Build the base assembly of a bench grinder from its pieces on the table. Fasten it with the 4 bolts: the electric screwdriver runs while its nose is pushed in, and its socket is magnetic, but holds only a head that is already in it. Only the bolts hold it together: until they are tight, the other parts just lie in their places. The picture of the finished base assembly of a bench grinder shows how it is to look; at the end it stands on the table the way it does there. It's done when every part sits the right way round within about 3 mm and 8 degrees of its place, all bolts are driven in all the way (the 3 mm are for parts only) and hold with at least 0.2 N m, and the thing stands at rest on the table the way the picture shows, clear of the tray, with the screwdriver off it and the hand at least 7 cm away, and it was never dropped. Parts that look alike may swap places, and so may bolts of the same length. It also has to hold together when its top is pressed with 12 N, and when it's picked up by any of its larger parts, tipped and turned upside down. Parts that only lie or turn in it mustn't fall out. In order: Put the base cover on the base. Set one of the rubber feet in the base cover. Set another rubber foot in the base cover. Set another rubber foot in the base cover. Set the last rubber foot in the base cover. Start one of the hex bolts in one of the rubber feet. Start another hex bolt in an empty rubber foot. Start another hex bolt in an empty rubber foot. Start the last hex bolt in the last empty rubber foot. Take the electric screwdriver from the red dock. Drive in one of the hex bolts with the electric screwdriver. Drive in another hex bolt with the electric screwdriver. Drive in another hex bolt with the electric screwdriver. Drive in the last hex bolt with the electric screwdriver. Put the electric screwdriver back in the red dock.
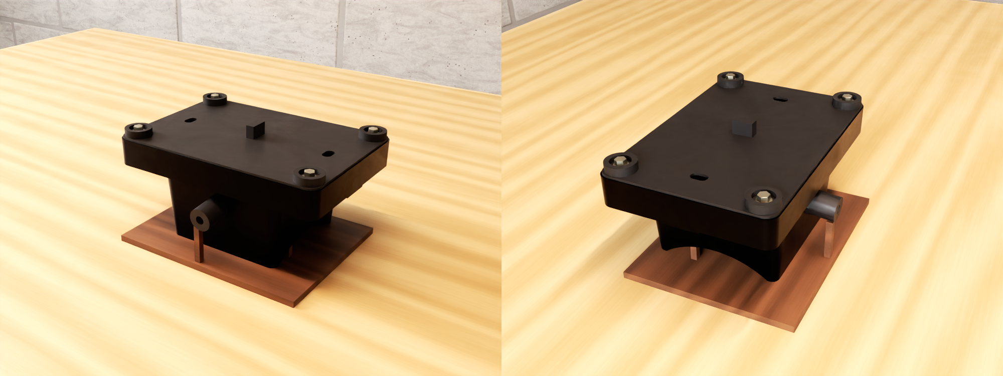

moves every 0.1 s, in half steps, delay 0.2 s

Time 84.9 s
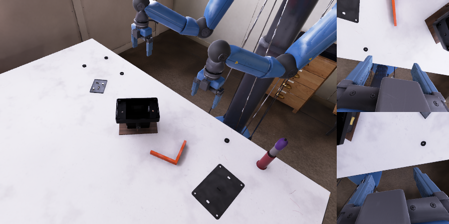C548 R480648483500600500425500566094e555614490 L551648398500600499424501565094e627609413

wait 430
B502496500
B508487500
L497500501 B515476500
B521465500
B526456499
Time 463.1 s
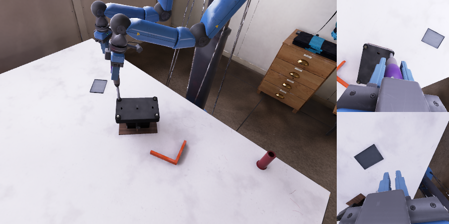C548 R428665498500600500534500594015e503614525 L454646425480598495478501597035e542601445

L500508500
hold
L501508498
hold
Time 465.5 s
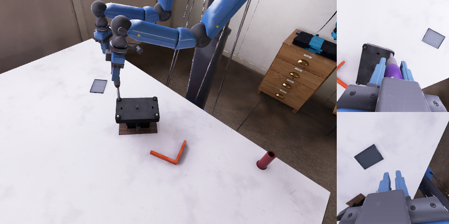C548 R428665498500600500534500594015e503614525 L454647425479598495478500597035e543601445

L500508500
L498508499
hold
hold
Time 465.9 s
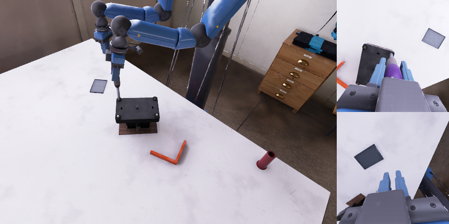C548 R428665498500600500534500594015e503614525 L454647425479598495477500597035e543601445

hold
hold
hold
hold
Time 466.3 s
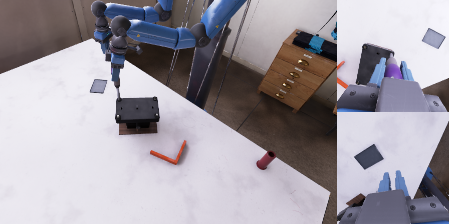C548 R428665498500600500534500594015e503614525 L454648425480598495477500597035e543601445

hold
hold
hold
hold
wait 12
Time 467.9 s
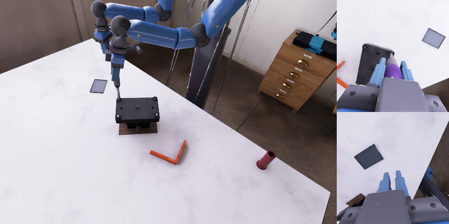C548 R428665498500600500534500594015e503614525 L454648425480598495478500597035e543601445

hold
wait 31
L500498500
L498486499
L498472484502496501500
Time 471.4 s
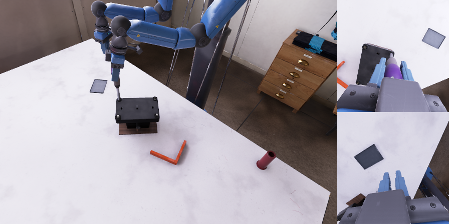C548 R428665498500600500534500594015e503614525 L454647425480598495478500597035e543601445

L498450460502492501500
L502452433497488501500
L507472411497484501500
L508484403500482500500
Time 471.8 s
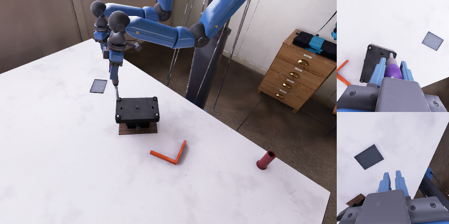C548 R428665498500600500534500594015e503614525 L453639417479598494472500596035e541599441

L509488407500482500500
L507492431500486500500
L508504462500492500500
L507506485
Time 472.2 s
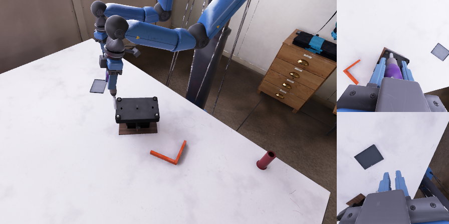C548 R428665498500600500534500594015e503614525 L455637397480598492460500592035e538596433

L503502499498498499500
hold
hold
hold
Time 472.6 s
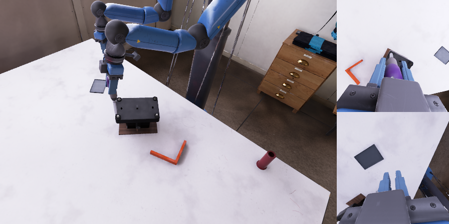C548 R428665498500600500534500594015e503614525 L456638395481598491459500591035e539596432

hold
L502498501
hold
hold
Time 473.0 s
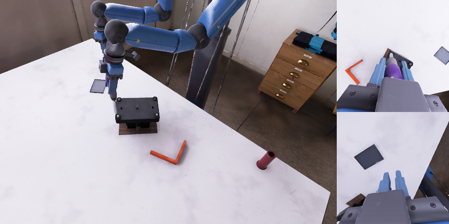C548 R428665498500600500534499594015e503614525 L456639395481598491459500591035e539596433

hold
hold
hold
hold
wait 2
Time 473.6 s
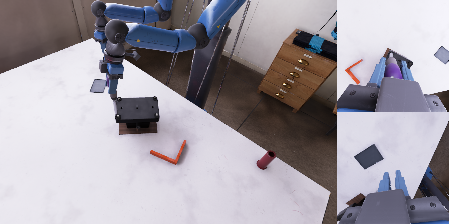C548 R428665498500600500534500594015e503614525 L456639396481598491459500591035e539596433

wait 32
L502502501
L504508502
L505514504
L506516505
L505516502
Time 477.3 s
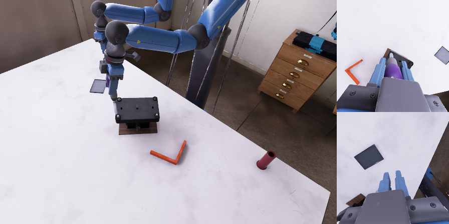C548 R428665498500600500534500594015e503614525 L456640396481598491459500591035e539597433

L504512500
hold
L502500501
hold
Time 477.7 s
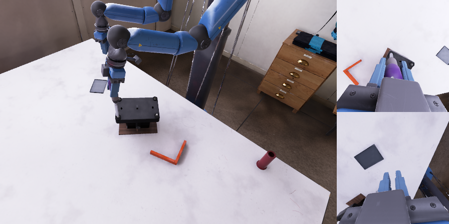C548 R428665498500600500534500594015e503614525 L457644396481598491459500591035e540598433

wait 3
L501500503
L501502503
L502504501
L500504500
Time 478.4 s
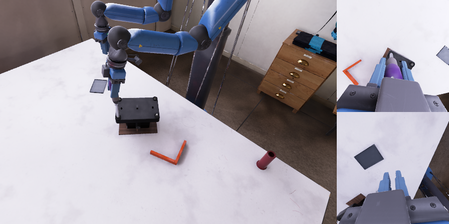C548 R428665498500600500534500594015e503614525 L457644396481598491459500591035e541598434

L500504500
L500504500
hold
hold
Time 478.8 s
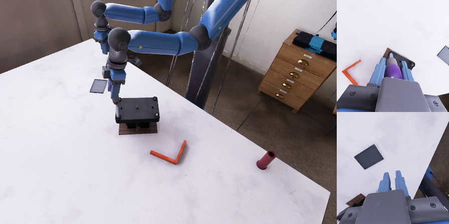C548 R428665498500600500534500594015e503614525 L457645396481598491459500591035e541598434

hold
L500502500
hold
hold
hold
L500504500
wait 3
L500504500
hold
L502504501
hold
hold
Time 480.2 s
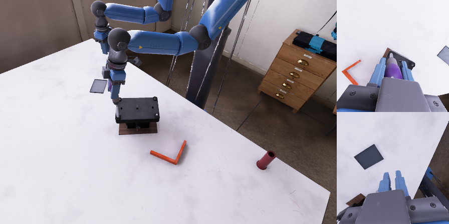C548 R428665498500600500534500594015e503614525 L457646396481598491459500591035e541598434

L500506500
hold
hold
L502506501
hold
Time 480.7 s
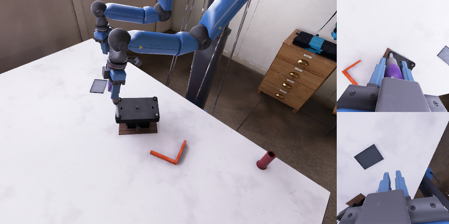C548 R428665498500600500534500594015e503614525 L457646396481598491459500591035e541598434

L500508500
hold
hold
L502508501
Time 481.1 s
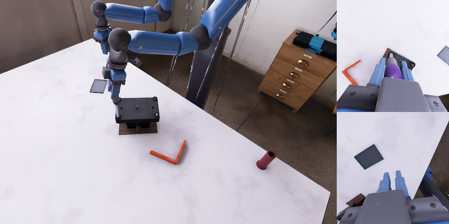C548 R428665498500600500534500594015e503614525 L457646396481598491459501591035e541598434

hold
L500508500
hold
hold
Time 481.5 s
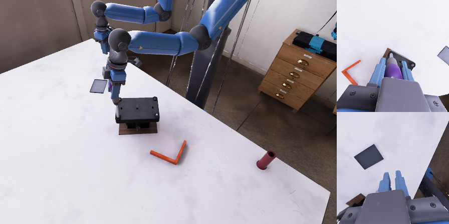C548 R428665498500600500534500594015e503614525 L457646396481598491459501591035e541598434

hold
L500508500
hold
hold
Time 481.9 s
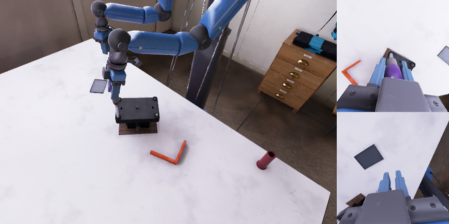C548 R428665498500600500534500594015e503614525 L457646396481598491459501591035e541598434

hold
L502506501
L502508501
hold
